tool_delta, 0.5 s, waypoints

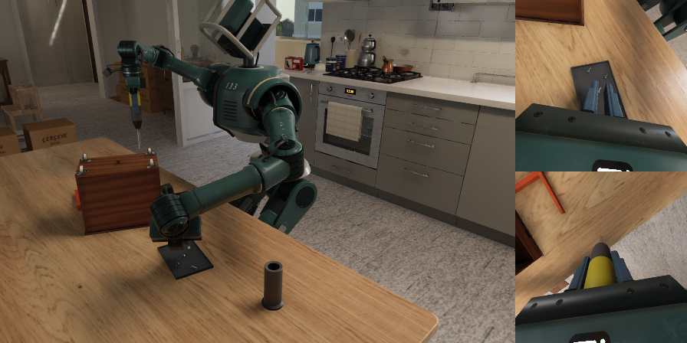R -447 321 1395, -1 100 0, -30 0 96, 37. L -185 518 819, -5 73 69, 100 0 8, 12. Base. Camera 577, 0 38 93, 100 -1 0

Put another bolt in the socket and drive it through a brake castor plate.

R499501459500500500464 L500500500 B500500500
